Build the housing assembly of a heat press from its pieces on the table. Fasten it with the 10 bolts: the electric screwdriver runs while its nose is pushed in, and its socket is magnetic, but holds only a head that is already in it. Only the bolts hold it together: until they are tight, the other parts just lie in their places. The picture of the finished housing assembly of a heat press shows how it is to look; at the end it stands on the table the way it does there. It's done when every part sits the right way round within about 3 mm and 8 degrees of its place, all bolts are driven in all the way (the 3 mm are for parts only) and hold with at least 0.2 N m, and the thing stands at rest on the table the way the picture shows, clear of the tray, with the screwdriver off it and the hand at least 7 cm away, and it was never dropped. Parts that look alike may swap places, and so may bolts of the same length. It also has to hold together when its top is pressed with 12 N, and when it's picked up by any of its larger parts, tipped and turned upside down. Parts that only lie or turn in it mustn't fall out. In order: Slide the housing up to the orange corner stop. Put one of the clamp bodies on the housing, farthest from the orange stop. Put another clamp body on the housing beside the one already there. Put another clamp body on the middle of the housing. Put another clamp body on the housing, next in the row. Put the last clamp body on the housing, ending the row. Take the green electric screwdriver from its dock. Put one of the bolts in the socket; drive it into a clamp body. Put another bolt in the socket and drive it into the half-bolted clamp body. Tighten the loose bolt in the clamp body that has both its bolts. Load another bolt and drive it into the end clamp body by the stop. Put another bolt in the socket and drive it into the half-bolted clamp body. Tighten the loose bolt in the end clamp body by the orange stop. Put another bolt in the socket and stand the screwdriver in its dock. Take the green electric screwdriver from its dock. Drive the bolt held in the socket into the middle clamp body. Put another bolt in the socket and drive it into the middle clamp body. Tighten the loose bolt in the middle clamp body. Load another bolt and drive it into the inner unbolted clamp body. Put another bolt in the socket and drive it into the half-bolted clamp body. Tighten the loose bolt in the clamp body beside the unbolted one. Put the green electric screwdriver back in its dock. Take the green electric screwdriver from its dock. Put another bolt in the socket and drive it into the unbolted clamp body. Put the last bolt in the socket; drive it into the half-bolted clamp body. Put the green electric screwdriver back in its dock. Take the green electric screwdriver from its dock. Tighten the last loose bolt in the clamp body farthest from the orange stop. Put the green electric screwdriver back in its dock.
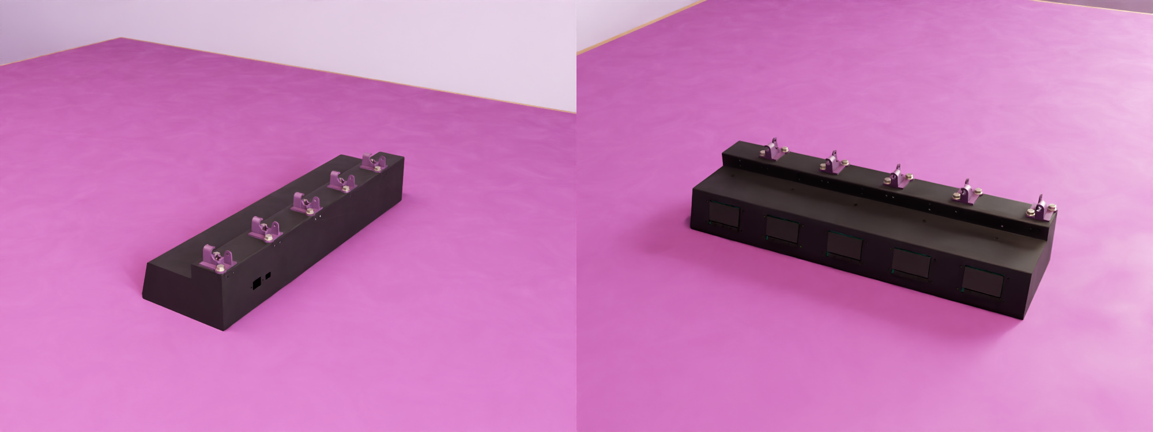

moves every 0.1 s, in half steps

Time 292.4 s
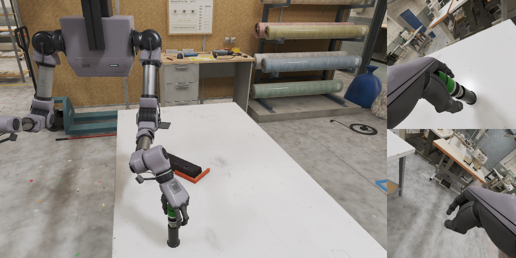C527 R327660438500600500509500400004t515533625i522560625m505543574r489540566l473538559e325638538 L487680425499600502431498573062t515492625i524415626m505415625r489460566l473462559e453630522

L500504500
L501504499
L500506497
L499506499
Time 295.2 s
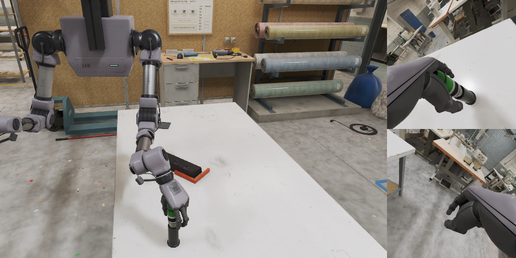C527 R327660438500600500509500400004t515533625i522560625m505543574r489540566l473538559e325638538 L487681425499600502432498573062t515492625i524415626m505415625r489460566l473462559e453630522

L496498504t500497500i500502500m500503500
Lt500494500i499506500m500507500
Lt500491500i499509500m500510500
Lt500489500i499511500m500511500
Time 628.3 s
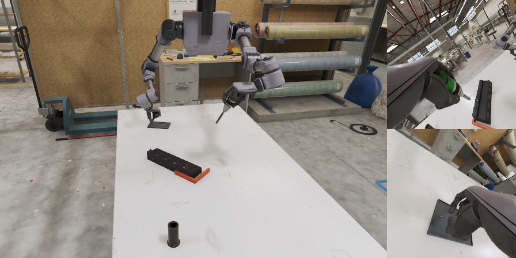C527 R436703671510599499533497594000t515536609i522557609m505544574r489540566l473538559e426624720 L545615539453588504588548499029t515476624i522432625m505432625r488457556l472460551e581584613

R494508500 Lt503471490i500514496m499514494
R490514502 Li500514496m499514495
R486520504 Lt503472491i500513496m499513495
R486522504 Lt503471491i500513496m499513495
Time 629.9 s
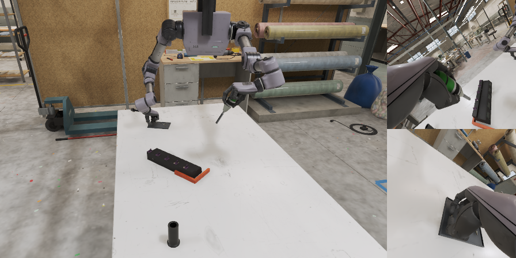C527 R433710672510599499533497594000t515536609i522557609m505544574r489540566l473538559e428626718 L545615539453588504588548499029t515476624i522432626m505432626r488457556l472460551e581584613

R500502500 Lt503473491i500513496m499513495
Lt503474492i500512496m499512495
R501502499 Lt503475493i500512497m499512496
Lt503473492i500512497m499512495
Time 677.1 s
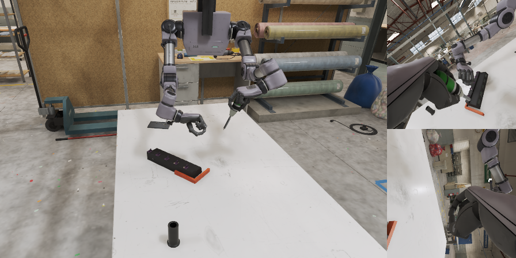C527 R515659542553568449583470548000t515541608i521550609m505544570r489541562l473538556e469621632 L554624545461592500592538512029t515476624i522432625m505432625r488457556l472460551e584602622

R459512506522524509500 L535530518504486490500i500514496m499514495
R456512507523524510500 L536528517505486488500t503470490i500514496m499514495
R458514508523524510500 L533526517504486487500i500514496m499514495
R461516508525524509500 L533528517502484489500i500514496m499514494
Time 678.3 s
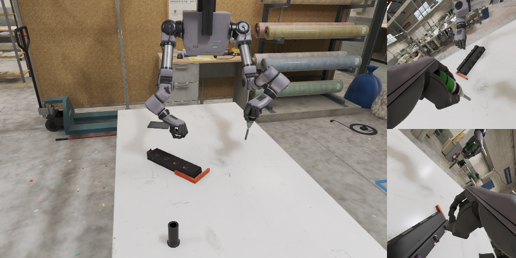C527 R487671550514596476597482482000t515541608i521550609m505544570r489541562l473538556e462629642 L577644557486599499588513546029t515476624i522432625m505432626r488457556l472460551e590622641

R458516508523524510500 L535530518504486490500t504469489i500515496m499516494
R459516506523524510500 L536528519504486490500i500515496m499516494
R462512503523522510500 L533526517502486489500t504467487i500516495m499517493
R466512505520520507500 L528524514504488490500t504468488i500516495m499516493
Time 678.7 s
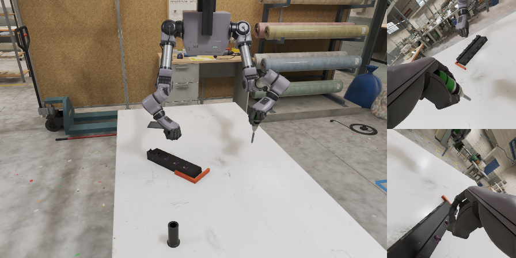C527 R478674552504600492593494463000t515541608i521550609m505544570r489541562l473538556e460628641 L585650561494600500583505555029t515476624i522432625m505432626r488457556l472460551e593626647

R475510501516514506500 L520518510504490493500i500516495m499516493
R483508501509510505500 L515512508501494496500t504468488i500516495m499517493
R493502499504506504500 L507504504500498497500t504467488i500516495m499517493
Li500517495m499517493
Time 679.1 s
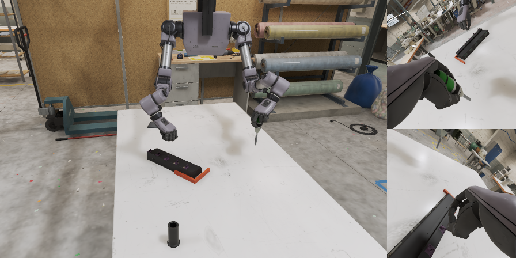C527 R473676553500600500589500455000t515541608i521550609m505544570r489541562l473538556e460627640 L588654563497600502581501559029t515476624i522432625m505432626r488457556l472460551e593627649

Lt504468488i500516495m499517493
Lt503469489i500516495m499516493
Lt503470490i500515496m499516494
Li500515496m499516494
Li500515496m499516494
Lt503471490i500515496m499515494 B500500499
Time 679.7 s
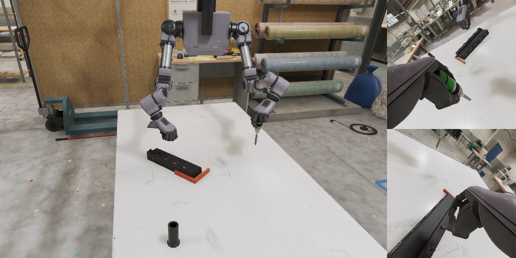C527 R473676552499600500589501455000t515541608i521550609m505544570r489541562l473538556e460627640 L588654563498600502581501559029t515476624i522432626m505432626r488457556l472460551e593627649

Li500514496m499515494 B504496491
Li500514496m499515494 B509489477
Lt504469489i500516495m499516493 B516481461
Lt504468488i500516495m499517493 B521474448
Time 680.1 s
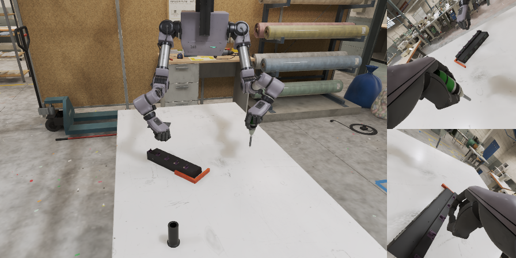C527 R460676552499600500586501450000t515541608i521550609m505544570r489541562l473538556e452627640 L576654556498600502584501554029t515476624i522432626m505432626r488457556l472460551e586627641

Lt504467488i500516495m499517493 B524470437
Li500517495m499517493 B525467432
Li500517495m499517493 B526467431
Li500517495m499517493 B525468435
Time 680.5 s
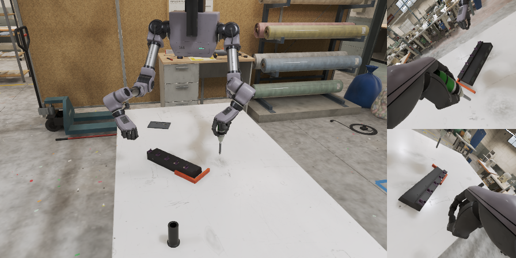C527 R418676556500600500575501434000t515541608i521550609m505544570r489541562l473538556e428627644 L532654536498600502593501536029t515476624i522432625m505432626r488457556l472460551e559627618

Li500516495m499517493 B522473444
Li500516495m499517493 B518478455
Li500516495m499517493 B512486469
Li500516495m499517493 B505494485
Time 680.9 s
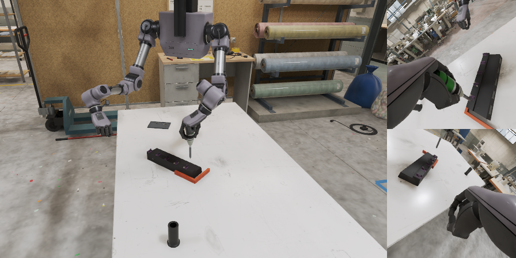C527 R388675563500600500565501424000t515541608i521550609m505544570r489541562l473538556e411627649 L498654528499600503597501523029t515476624i522432625m505432626r488457556l472460551e537627605

Li500516495m499517493
Li500516495m499517493
Li500516495m499517493
Li500516495m499517493
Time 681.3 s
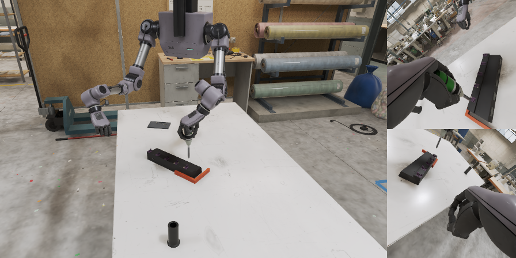C527 R389676564500600501564501423000t515541608i521550609m505544570r489541562l473538556e411627649 L498654528499600503598501522029t515476624i522432625m505432626r488457556l472460551e537627605

Li500516495m499517493
Li500516495m499517493
Li500516495m499517493
Li500516495m499517493
Li500516495m499517493
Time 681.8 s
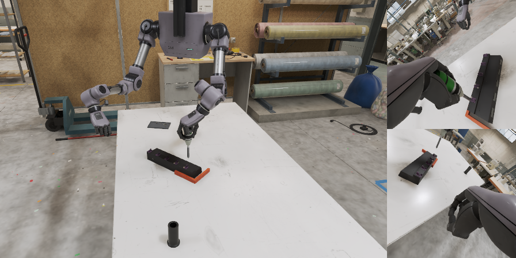C527 R388676564500600501564501423000t515541608i521550609m505544570r489541562l473538556e411627649 L498654528499600503598501522029t515476624i522432625m505432626r488457556l472460551e537627605

Li500516495m499517493
Li500516495m499517493
Li500516495m499517493
Li500516495m499517493
Li500516495m499517492
Li500516495m499517492
Li500516495m499517493
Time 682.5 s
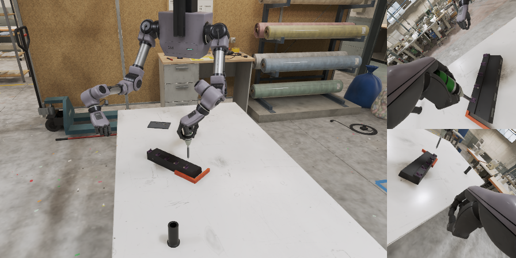C527 R388676564500600501564501423000t515541608i521550609m505544570r489541562l473538556e411627649 L498654528499600503598501522029t515476624i522432625m505432625r488457556l472460551e537627605

Lt504466487i500517495m499517493
Lt504465487i500517495m499518493
Li500517495
Li500517495m499518492
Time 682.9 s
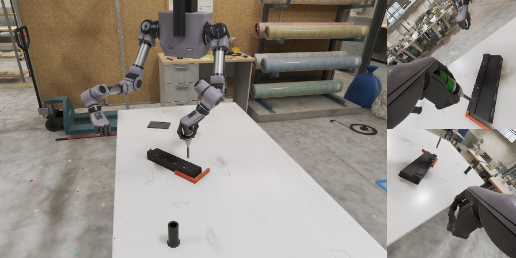C527 R388676564500600501564501423000t515541608i521550609m505544570r489541562l473538556e411627649 L498654528499600503598501522029t515476624i522432625m505432626r488457556l472460551e537627605

Lt504467488i500516495m499517493
Lt504468489i500515496m499517493
Lt504469489i500515496m499516493
Lt503470490i500515496m499516494
Li500515496m499516494
Li500514496m499516494
Lt503471490i500514496m499515493
Li500514496m499515494
Lt503472491i500514496m499515494
Lt504468488i500516495m499517493
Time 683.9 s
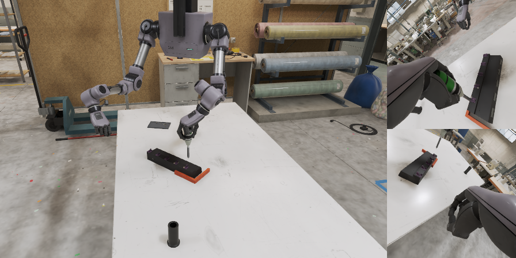C527 R388676564500600501564501423000t515541608i521550609m505544570r489541562l473538556e411627649 L498654528499600503598501522029t515476624i522432625m505432626r488457556l472460551e537627605

Lt504467488i500517495
Li500517495
Lt504466487i500517495m499518492
Li500517495m499518492
Li500517495m499518492
Lt504467488i500517495
Li500517495
Li500516495m499517493
Lt504468488i500516495m499517493
Lt504469489i500515495m499516493
Li500515495m499516493
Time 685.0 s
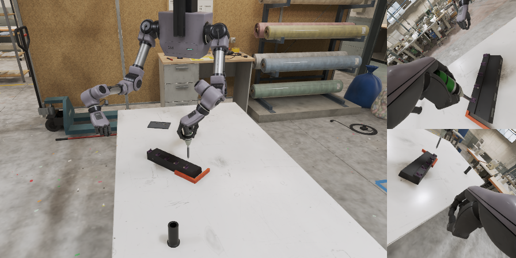C527 R388676564500600501564501423000t515541608i521550609m505544570r489541562l473538556e411627649 L498654528499600503598501522029t515476624i522432625m505432625r488457556l472460551e537627605

Li500515496m499516493
Lt504468489i500515496m499517493
Lt504467488i500516496m499517493
Li500516495m499517493
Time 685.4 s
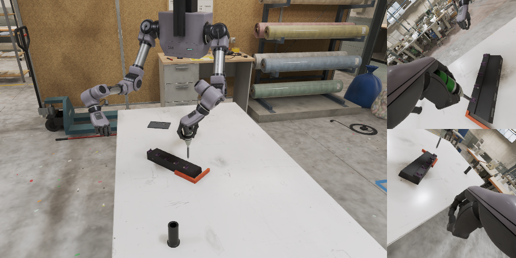C527 R388676564500600501564501423000t515541608i521550609m505544570r489541562l473538556e411627649 L498654528499600503598501522029t515476624i522432625m505432625r488457556l472460551e537627605

Lt503468488i500516495m499517493
Lt503469489i500516495m499516493
Li500515496m499516493
Lt504466487i500516495m499517492
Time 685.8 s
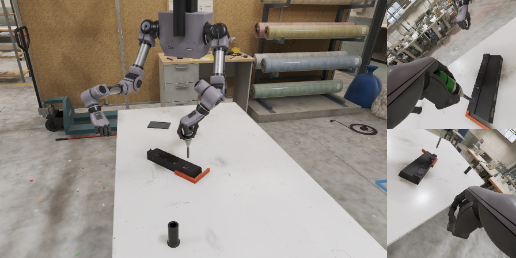C527 R388676564500600501564501423000t515541608i521550609m505544570r489541562l473538556e411627649 L498654528499600503598501522029t515476624i522432625m505432625r488457556l472460551e537627605

Lt504467488i500516495m499517493
Li500516495m499517493
Lt503468488i500516495m499517493
Li500515495m499516493
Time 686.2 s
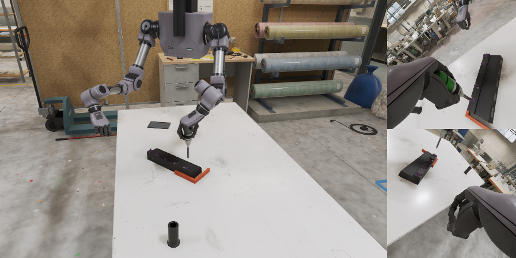C527 R388676564500600501564501423000t515541608i521550609m505544570r489541562l473538556e411627649 L498654528499600503598501522029t515476624i522432625m505432625r488457556l472460551e537627605

Lt503468489i500515496
Lt504467488i500516496m499517493
Lt504466487i500517495
Lt504467488i500516495m499517493
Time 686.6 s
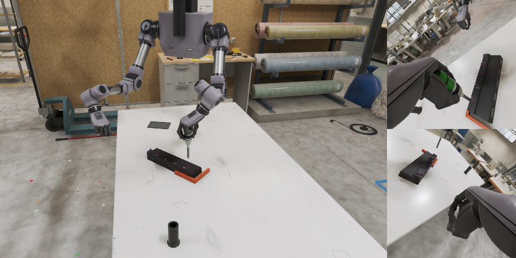C527 R388676564500600501564501423000t515541608i521550609m505544570r489541562l473538556e411627649 L498654528499600503598501522029t514476624i522432626m505432625r488457556l472460551e537627605

Lt504468489i500516495m499517493
Lt504469490i500515496m499516494
Lt504470490i500514496m499516494
Lt504471490i500514496m499515494
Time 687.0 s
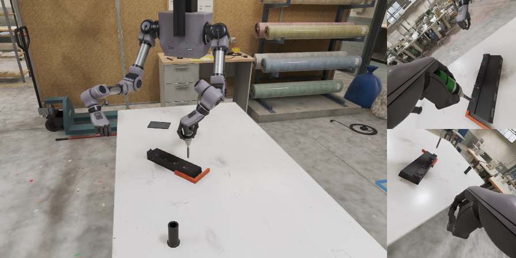C527 R388676564500600501564501423000t515541608i521550609m505544570r489541562l473538556e411627649 L498654528499600503598501522029t515476624i522432626m505432626r488457556l472460551e537627605

Li500514496m499515494
Lt503472491i500514496m499515494
Lt503470490i500515496m499516494
Lt503468488i500516495m499517493
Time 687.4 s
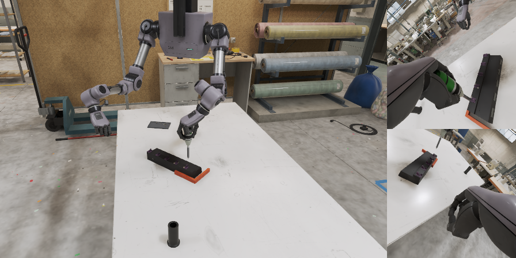C527 R388676564500600501564501423000t515541608i521550609m505544570r489541562l473538556e411627649 L498654528499600503598501522029t515476624i522432626m505432626r488457556l472460551e537627605

Li500516495m499517493
Li500516496m499517493
Li500516496m499517493
Lt504468488i500516495
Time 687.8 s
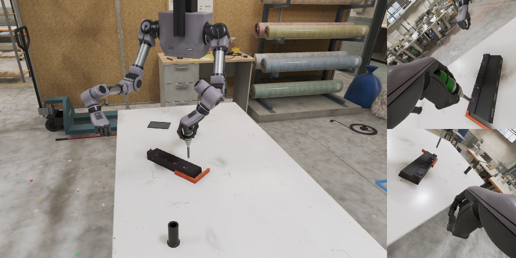C527 R388676564500600501564501423000t515541608i521550609m505544570r489541562l473538556e411627649 L498654528499600503598501522029t514476624i522432626m505432626r488457556l472460551e537627605

Lt504469489i500516495m499517493
Lt504470490i500515495m499516493
Li500515496m499516493
Lt504471491i500514496m499516494
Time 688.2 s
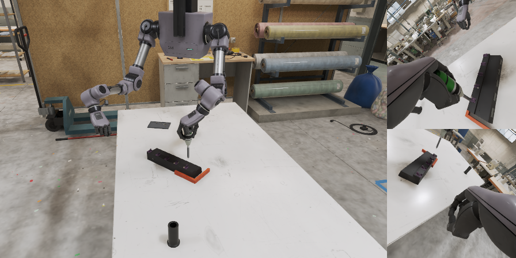C527 R388676564500600501564501423000t515541608i521550609m505544570r489541562l473538556e411627649 L498654528499600503598501522029t515476624i522432626m505432626r488457556l472460551e537627605

Lt504472491i500514496m499515494
Lt503472491i500514496m499515494
Li500513496m499514494
Lt503470490i500514496m499515494
